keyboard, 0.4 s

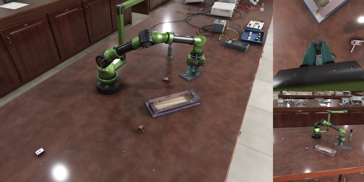R 337 703 1020, 0 100 0, -99 0 11, 19. Camera 1572, -1 63 77, 100 2 0

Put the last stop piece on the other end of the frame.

> d2 f10 s78 q16 x19
